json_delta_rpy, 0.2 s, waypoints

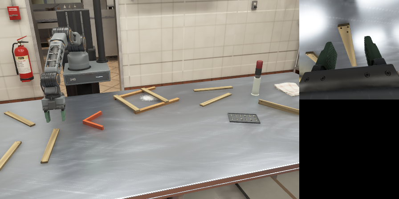R 686 -122 70, 19 -1 -98, 9 100 0, 59. Base. Camera 1878 52 638, -89 22 -40, 25 97 -2

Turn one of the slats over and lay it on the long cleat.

{"arm": {"position": {"x": 17.7, "y": -13.0, "z": -13.5}, "rotation": {"roll": -0.1, "pitch": -1.1, "yaw": -0.7}}}
